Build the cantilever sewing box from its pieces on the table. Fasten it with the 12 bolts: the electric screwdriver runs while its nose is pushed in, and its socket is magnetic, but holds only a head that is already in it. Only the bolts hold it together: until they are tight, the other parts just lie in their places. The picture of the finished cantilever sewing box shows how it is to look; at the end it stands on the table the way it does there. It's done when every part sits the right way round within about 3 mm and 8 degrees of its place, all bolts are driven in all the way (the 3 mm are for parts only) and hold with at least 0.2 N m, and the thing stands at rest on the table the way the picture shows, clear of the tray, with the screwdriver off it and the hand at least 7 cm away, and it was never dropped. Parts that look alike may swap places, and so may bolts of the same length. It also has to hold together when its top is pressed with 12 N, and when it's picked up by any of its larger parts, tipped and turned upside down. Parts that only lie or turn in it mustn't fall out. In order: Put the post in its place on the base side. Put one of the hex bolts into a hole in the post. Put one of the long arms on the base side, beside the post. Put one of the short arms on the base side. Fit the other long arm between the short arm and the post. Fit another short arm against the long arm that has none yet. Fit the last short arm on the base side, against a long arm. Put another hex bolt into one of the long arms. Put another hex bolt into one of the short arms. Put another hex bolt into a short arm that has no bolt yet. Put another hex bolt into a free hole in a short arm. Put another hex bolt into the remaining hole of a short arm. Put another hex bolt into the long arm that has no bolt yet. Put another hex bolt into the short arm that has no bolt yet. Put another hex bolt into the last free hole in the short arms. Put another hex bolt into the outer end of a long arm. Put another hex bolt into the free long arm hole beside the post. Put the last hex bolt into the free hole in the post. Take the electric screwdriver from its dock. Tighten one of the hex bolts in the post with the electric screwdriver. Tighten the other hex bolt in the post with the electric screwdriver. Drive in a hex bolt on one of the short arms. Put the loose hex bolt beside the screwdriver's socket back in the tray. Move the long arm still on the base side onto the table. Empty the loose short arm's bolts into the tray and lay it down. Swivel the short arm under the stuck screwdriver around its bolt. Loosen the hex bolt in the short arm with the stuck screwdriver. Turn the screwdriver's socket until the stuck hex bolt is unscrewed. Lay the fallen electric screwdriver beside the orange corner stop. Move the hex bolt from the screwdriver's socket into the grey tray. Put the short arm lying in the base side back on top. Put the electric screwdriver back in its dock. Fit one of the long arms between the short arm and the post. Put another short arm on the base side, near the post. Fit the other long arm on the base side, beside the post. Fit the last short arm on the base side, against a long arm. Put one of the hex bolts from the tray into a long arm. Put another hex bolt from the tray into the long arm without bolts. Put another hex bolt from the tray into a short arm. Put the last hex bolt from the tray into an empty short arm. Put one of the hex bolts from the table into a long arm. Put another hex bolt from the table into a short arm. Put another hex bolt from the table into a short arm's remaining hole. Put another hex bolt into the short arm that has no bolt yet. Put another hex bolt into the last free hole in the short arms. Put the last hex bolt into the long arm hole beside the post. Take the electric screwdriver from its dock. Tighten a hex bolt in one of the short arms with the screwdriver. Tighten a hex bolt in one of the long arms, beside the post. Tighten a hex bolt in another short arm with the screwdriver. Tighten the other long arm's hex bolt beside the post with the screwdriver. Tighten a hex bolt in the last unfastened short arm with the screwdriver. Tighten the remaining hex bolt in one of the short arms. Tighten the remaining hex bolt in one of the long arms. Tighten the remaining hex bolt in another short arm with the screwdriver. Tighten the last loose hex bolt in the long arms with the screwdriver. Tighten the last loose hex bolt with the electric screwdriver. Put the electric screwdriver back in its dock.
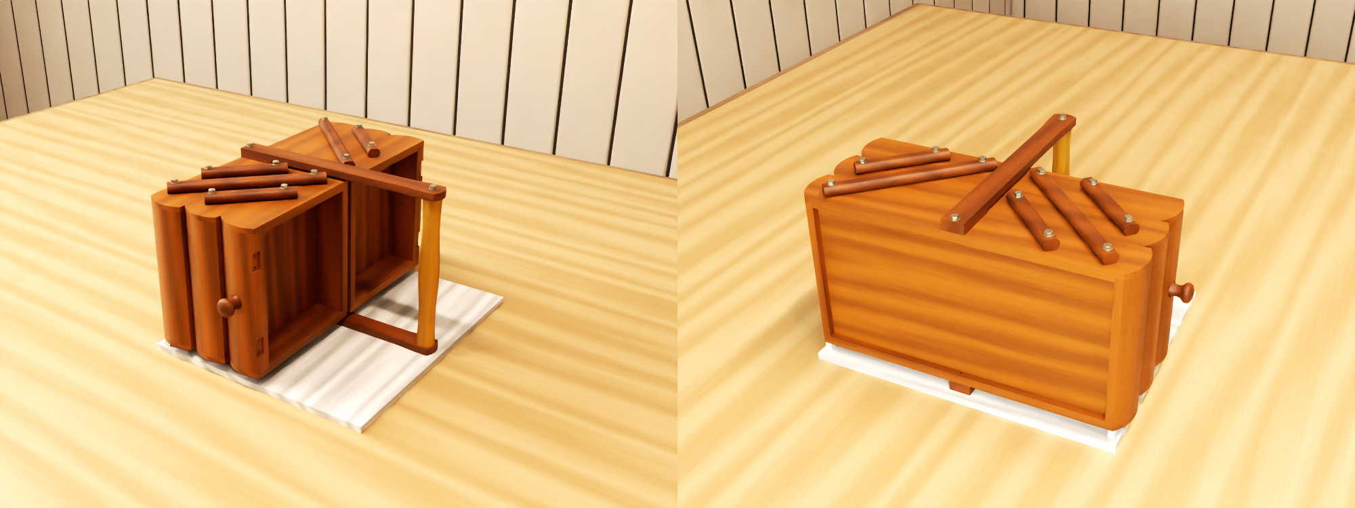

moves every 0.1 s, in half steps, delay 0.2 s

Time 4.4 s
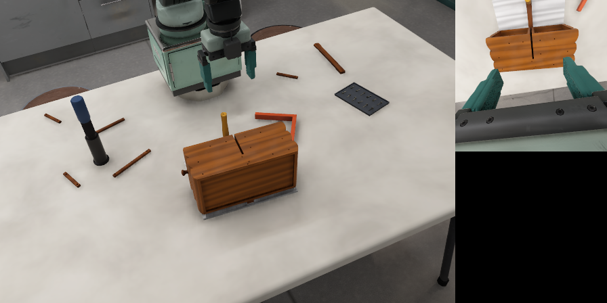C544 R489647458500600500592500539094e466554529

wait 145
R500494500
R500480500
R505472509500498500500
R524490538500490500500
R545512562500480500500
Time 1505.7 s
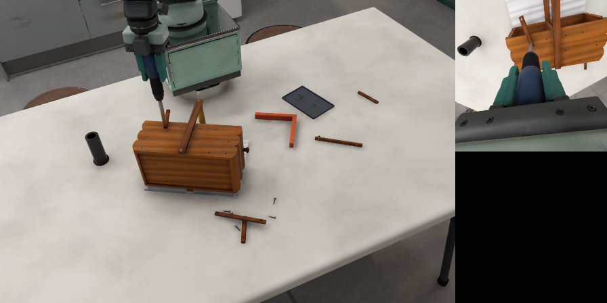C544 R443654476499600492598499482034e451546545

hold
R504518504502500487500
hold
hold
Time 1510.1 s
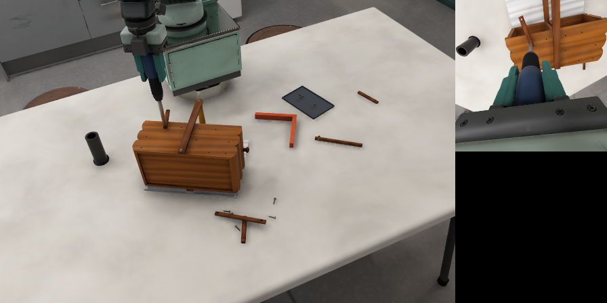C544 R442654476502600493599497483034e451547545

hold
hold
hold
hold
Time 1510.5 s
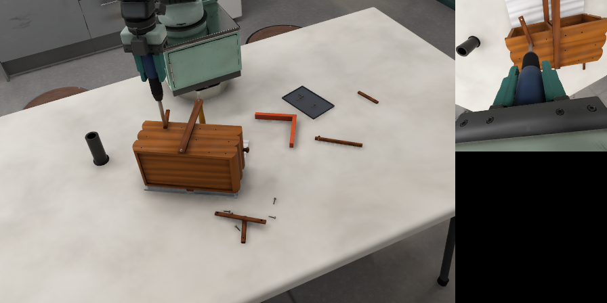C544 R442654476501600493598497483034e451547545

R504520504505500487500
hold
hold
R503520506
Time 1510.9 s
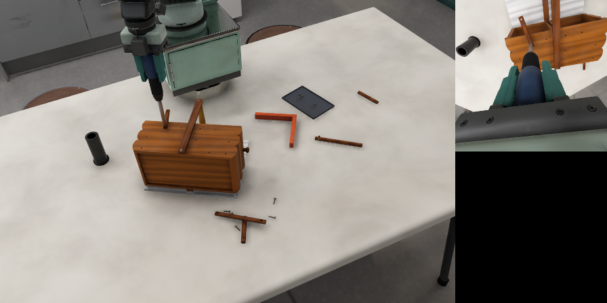C544 R442654476502600493598497483034e451547545

hold
hold
hold
hold
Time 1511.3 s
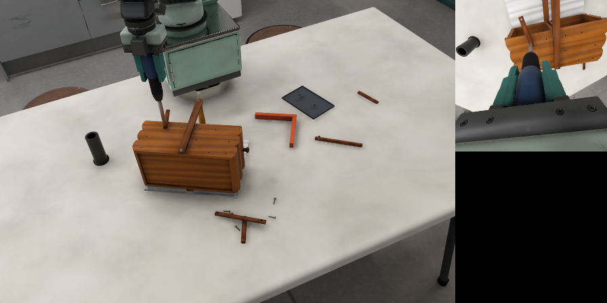C544 R442654476502600493598497483034e451547545

hold
hold
hold
R503520506505500487500
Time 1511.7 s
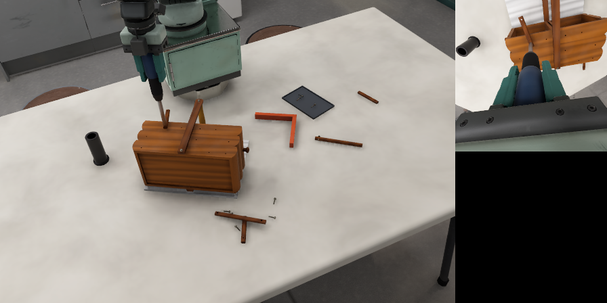C544 R442654476502600493598497483034e451547545

hold
hold
hold
hold
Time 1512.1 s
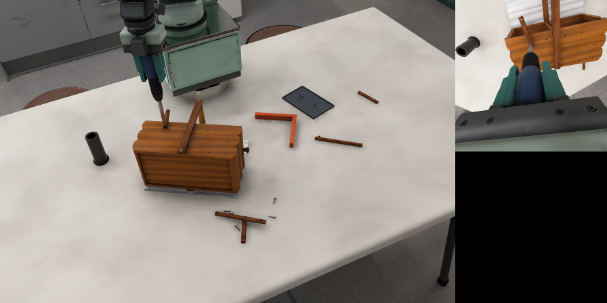C544 R442654476502600493598497483034e451547545

hold
R503518506505500487500
hold
hold
